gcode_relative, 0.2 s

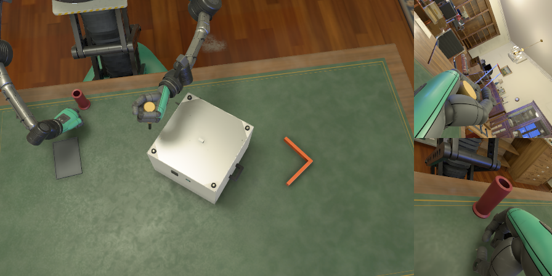R 476 -123 19, -11 -6 -99, -76 64 4, 2, tips 18 35 106, 18 60 108, 6 43 74, -10 40 66, -22 39 59. L 636 154 382, 16 -96 23, -99 -16 4, 0, tips 36 -63 103, 20 -36 70, 6 -34 69, -9 -33 63, -22 -32 59. Base. Camera 1094 311 1296, -36 5 -93, 14 99 0

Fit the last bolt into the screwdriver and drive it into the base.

T1 G91 G1 X-0.6 Y-1.7 Z1.7 A0.2 B1.7 C-14.9 S1.5
T2 G91 G1 X-8.8 Y-2.1 Z-24.0 A-4.8 B4.9 C5.3 S0.0
